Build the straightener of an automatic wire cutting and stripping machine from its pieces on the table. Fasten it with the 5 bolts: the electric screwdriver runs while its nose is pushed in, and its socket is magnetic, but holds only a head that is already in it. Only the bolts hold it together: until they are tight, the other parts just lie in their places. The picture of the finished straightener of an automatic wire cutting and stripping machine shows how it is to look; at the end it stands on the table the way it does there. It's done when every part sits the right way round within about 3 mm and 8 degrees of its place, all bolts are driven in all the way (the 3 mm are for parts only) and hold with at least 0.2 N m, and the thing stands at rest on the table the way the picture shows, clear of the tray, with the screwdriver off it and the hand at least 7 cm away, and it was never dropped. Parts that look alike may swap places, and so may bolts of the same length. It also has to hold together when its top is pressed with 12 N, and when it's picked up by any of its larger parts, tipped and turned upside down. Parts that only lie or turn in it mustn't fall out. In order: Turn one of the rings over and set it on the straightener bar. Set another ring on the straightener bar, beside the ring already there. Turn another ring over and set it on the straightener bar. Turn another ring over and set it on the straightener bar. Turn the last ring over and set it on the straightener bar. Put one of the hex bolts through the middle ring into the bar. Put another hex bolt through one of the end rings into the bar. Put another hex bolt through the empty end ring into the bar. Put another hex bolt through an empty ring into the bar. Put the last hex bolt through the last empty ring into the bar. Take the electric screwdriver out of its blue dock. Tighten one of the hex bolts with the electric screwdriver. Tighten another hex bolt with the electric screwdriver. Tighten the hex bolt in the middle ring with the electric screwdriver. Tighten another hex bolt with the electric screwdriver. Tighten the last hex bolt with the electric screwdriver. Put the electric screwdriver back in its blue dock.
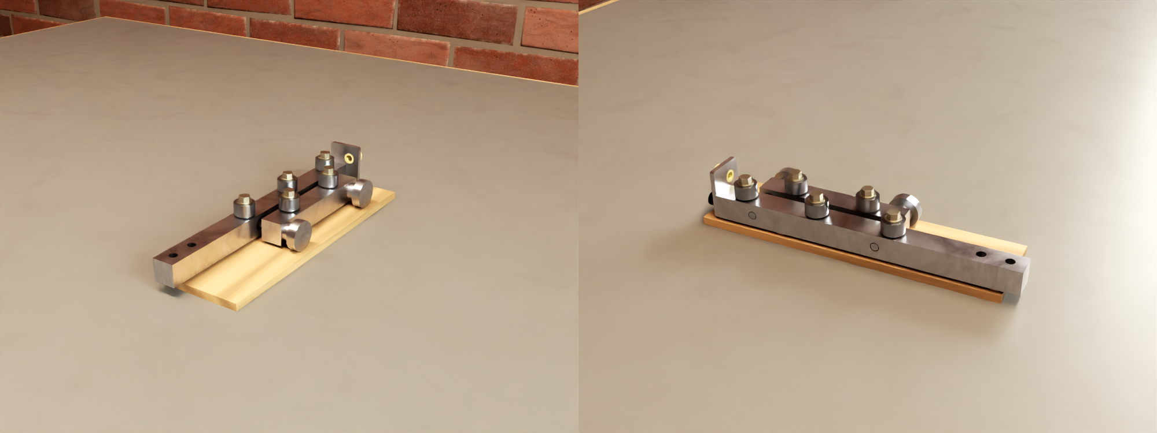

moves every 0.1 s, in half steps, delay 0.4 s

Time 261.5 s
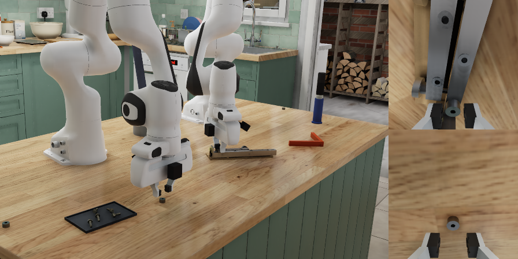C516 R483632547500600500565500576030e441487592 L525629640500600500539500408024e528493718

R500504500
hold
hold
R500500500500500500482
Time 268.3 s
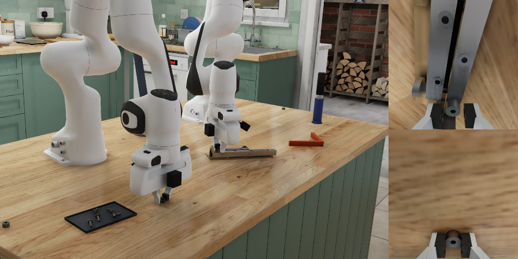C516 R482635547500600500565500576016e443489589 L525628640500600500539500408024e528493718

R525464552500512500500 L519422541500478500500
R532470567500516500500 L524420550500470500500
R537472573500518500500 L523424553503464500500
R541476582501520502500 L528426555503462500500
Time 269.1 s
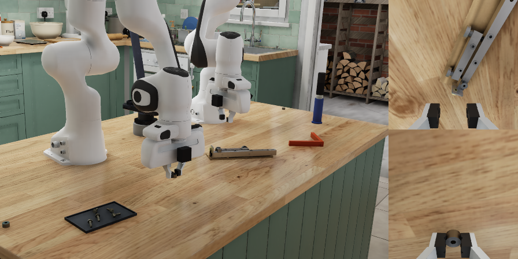C516 R490623564501600499576500565016e439480604 L530604652500600500561500420030e526479740

R545488597502520499500 L531434565503462500500
R546492598502520499500 L533438568503462500500
R548494597502522499500 L533438571503462500500
R548496597503522500500 L535442574503462500500
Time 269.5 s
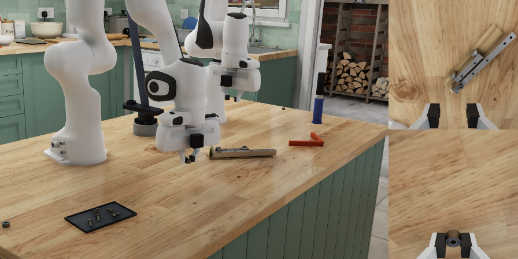C516 R500619584500600499586500552016e439478613 L536588665500600499580499440030e523472760

R550496596500520500500 L535446574503460500500
R550496596500520500500 L536450576503460500500
R548498597502522499500 L536450578502462499500
R547500595502522499500 L537454580502462499500
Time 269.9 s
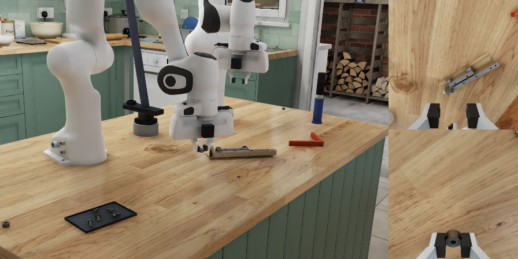C516 R511617607500600499594500535016e442477621 L543574681500600500595500468030e517473786

R548502594502520499500 L539458579503462500500
R545510587502518499500 L540464580503462500500
R541516575502516499500 L538466584503462500500
R530520558502512499500 L538470584502462499500e447546546
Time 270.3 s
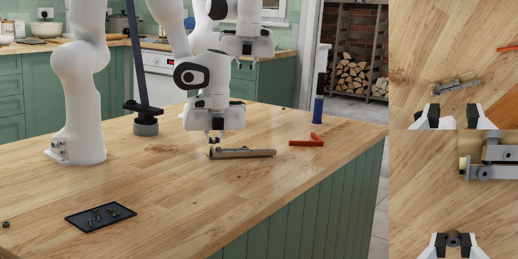C516 R521617627500600499598500519016e447479626 L551564697500600499600500496030e508479805

R521520540502508499500 L540476583502460499500
R510520520 L541482585503460500500
R505516506 L539484586503462500500
R501508502 L541488588503462500500
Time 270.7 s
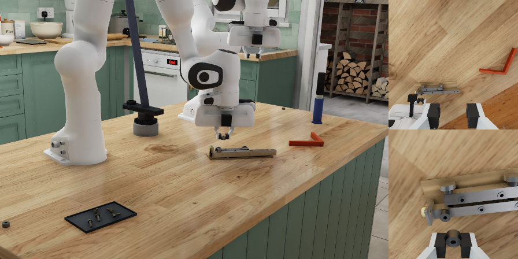C516 R529619642500600499600500507016e453482629 L558557712499600500598501520030e500486814

L540492590502462499500
L541498592502460499500
L543502591502460499500
L543508591503462500500
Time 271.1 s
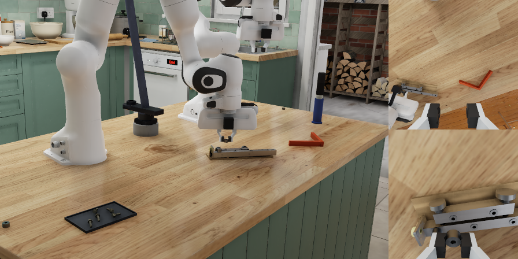C516 R531623646501600500600499505016e458485631 L567553732499600499587501550030e484498819

L540514590503462500500
L539520589503462500500
L539526586502460499500
L539530586502460499500
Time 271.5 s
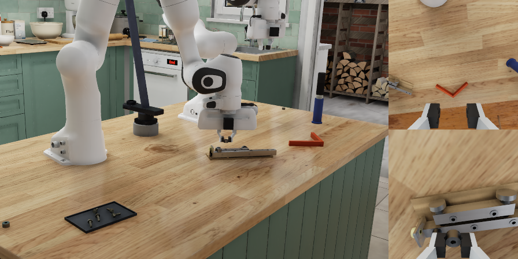C516 R530623646501600500600499505016e458485631 L575554751499600499570501572030e474502814

L538532584503462498500
L538536582504462499500
L540540580503460500500e529458462
L540546580502460499500
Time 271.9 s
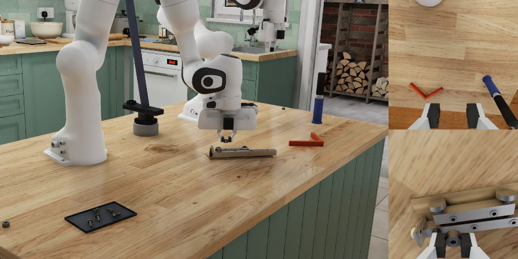C516 R530623646501600500600499505016e458485631 L582558766499600499550502587030e470501807

L537548580502462499500
L535552577503462498500
L535556577503462498500
L534560575502462499500
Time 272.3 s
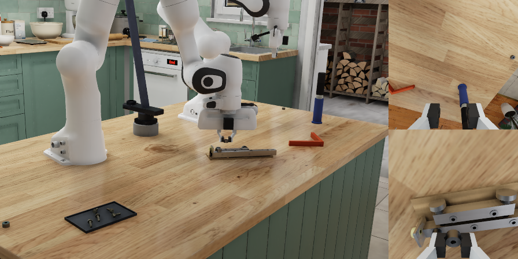C516 R530623646501600500600499505016e458485631 L591566783499600499523501597030e473493798

L534562573502460499500
L531562569502460499500
L529564569502462499500
L529566569503462498500
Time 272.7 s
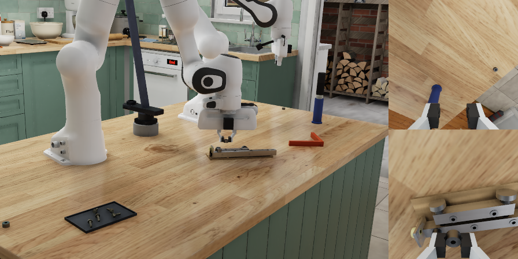C516 R530623646501600500600499505016e458485631 L599578801499600499492501600030e490481791

L531572565502462499500
L530574561502462499500
L527576560503462500500
L526576559504462499500
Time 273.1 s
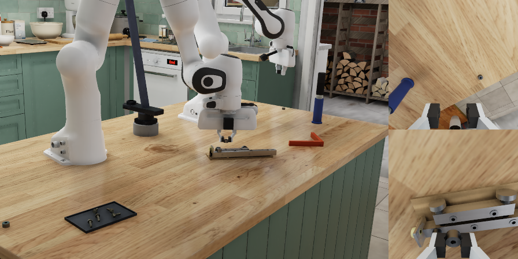C516 R530623646501600500600499505016e458485631 L605592815499600499465501594030e512474789

L524576557504462499500
L523576553504466499500
L521576547503474500500
L516568536503484500500
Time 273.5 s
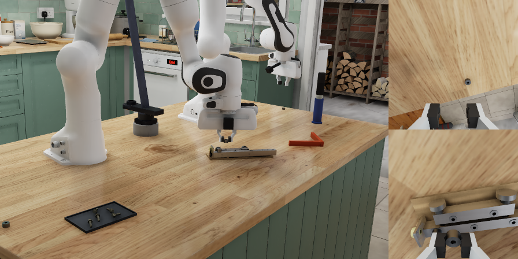C516 R530623646501600500600499505016e458485631 L610605825499600498443501582030e534473786

L511554527502492499500
L505538516502496499500
L502524509
hold
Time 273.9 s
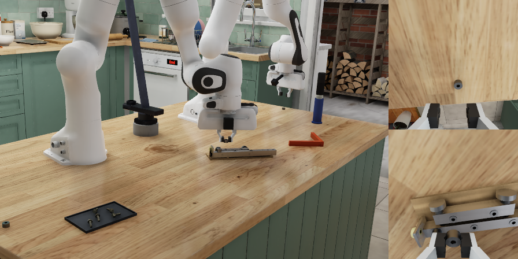C516 R530623646501600500600499505016e458485631 L615622836499600499426500567030e567485779

L500504500
hold
hold
hold
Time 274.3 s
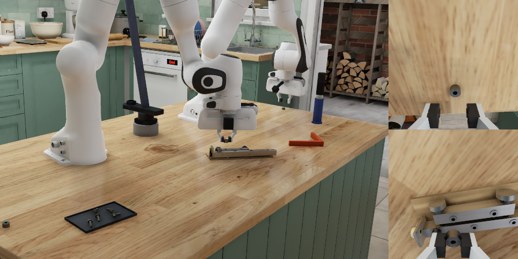C516 R530623646501600500600499505016e458485631 L616628838500600499425500566030e572489780

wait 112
R500506500
R499514498
R499522498
R500524500
R501522502
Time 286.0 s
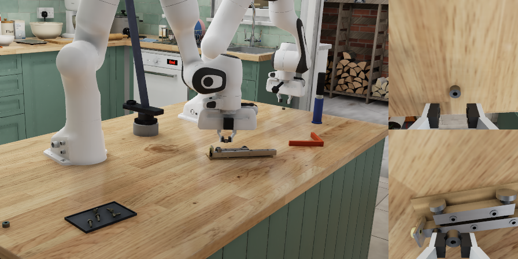C516 R530623646501600500600499505016e458485631 L616628838500600499425500566030e573489781

R500516500
R500508500
R500504500
R500502500
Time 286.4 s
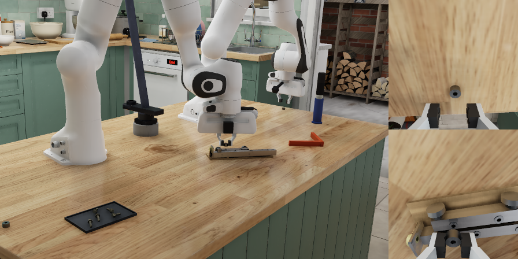C516 R530627646500600500600500505016e462488631 L616628838500600500425500566030e573489780

R499502498500500500515
R499502498500500500508
hold
hold
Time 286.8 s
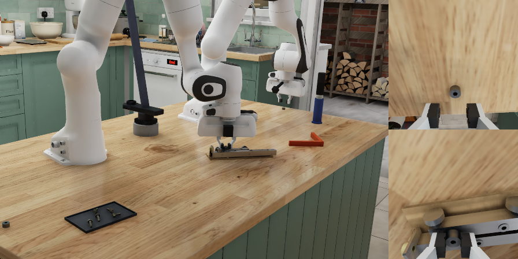C516 R531629646501600500600499505016e463488631 L616628838500600500425500566030e573489780

hold
hold
hold
hold
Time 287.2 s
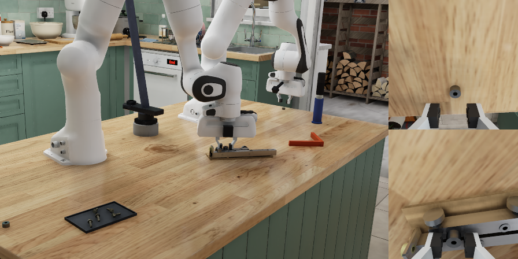C516 R530629646501600500600499505024e463489631 L616628838500600499425500566030e573489781

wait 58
L500504503
L502510509
L502520509
L502528506
L500530503
L498522501
L499512498
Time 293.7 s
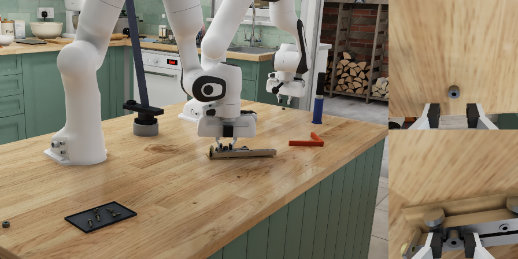C516 R530629646501600500600499505024e463489631 L616630839500600499425500566030e574491782

L499508498
L500504500
hold
L500498500500500500482
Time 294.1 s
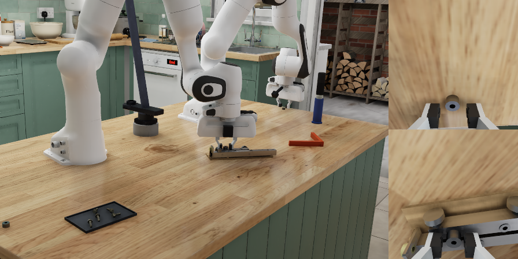C516 R530629646501600500600499505024e463489631 L616634839500600499425500566030e578494783

L500500500
hold
hold
hold
hold
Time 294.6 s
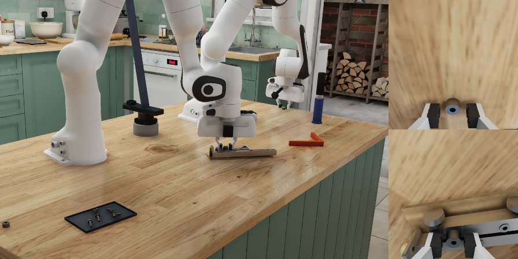C516 R530629646501600500600499505024e463489631 L616635839500600499425500566030e578494783

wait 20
R500498500
R501492502 L500490500
R501482502 L500480497
R500468500500498500500 L501464489499502498500
R500458500500496500504 L501454479496504495500
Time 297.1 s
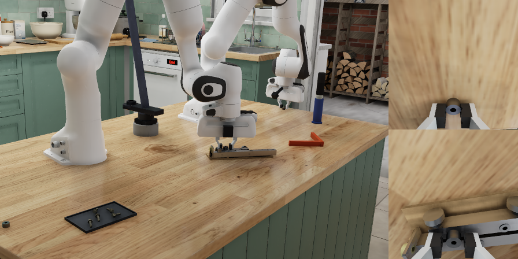C516 R530629646501600500600499505024e463489631 L616635839500600499425500566016e578494783

R501450502500490500500 L504446464494510492500
R501450504500482500500 L504450444490514490500
R504450505500472497500 L505454428486520488500
R507450505502466493500 L503456416482522486500
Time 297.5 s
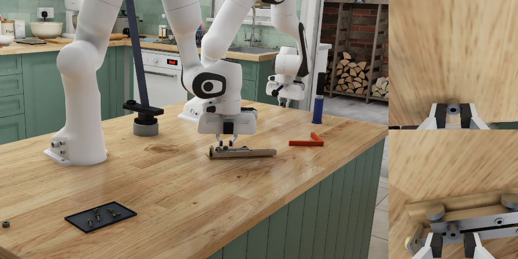C516 R530624646501600500600499506024e458485631 L616630838501600499425501566016e572489782

R507454505503464490500 L499462402478524484500
R507460505505466486500 L495468392478524484500
R509464508508468484500 L491474391476526486500
R509466508508470481500 L488474390476526486500
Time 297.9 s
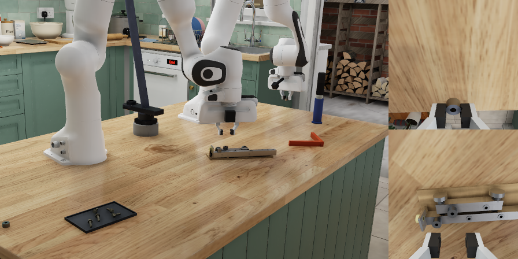C516 R531615647502600500598498518028e452481631 L617621828507599492432510573016e562482780

R510468510511470479500 L482476390475526487500
R509472511516472478500 L478478390474526490500
R510474510516478478500 L477482393474526490500
R510478510516482478500 L478484398475524491500
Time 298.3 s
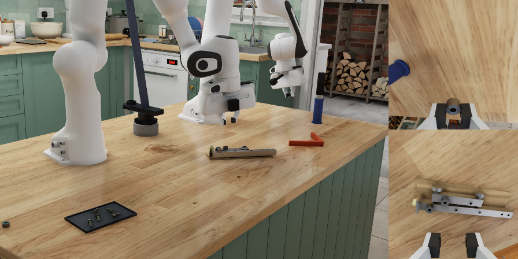C516 R532606648511599505590488543028e445478631 L616613806516596475449529581016e548476780

R512482509517484479500 L478486403475524494500
R509484508518484478500 L475486403476524496500
R509486511520486477500e503500488 L472486403475522494500
R511488514523488477500 L468486398474524495500
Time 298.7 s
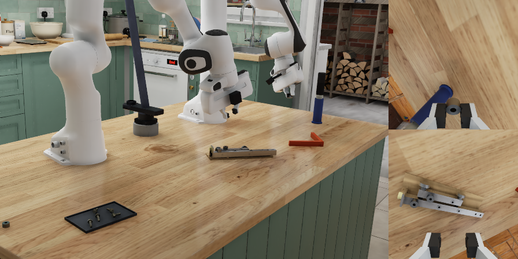C516 R535599651526594520574467558028e440476632 L611608781518587454470549582016e536473778

R511490514526488477500 L466486395472526497500
R512492516527488476500 L463486394472526499500
R514494515529490475500 L461486396472526499500
R513496513530492477500 L457486396472526499500
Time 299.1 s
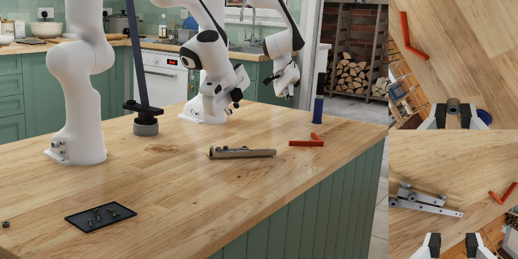C516 R536596652537586534562450560028e439476631 L606606763513578439484562577016e532472777

R510496513530492477500 L453486397471526502500
R510498513530494477500 L450486400472526504500
R510500513532494475500 L446488402472526504500
R510498510533496477500 L444488402471526505500
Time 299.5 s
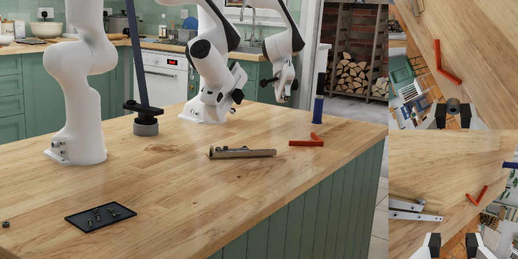C516 R539595656549568555544427552028e441477626 L598602738500563422500578563016e532472775

R508498507533496477500 L442490403471526508500
R506498508533496477500 L439488403473526508500
R505500509531498478500 L436488405475526510500
R505500509530498479500 L433488408473526511500
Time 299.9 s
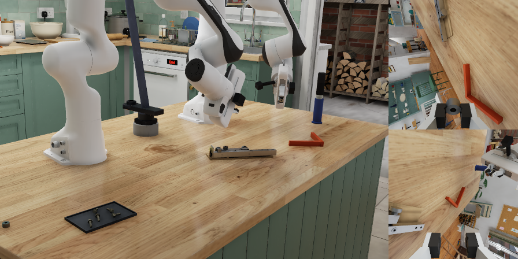C516 R541594659556548568529412539028e444478621 L588600720485549414508587548016e535472772

R505500509528498481500 L431488412474526513500
R505500506520500484500 L429488413474526513500
R504500505514500489500 L429488416475526514500
R505498506509498493500 L432490423478524514500
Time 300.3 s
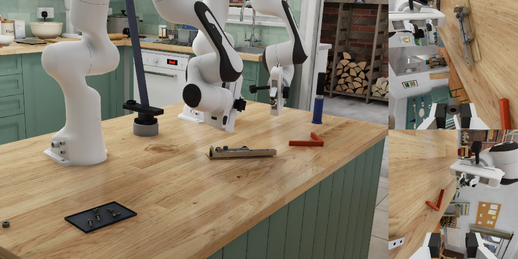C516 R543593661560522577513402518028e450483611 L576597699466531411511595529016e542474764

R504500505506498498500 L439490431483518514500
L451494444489512509500
L464496457
L479498473498502501500
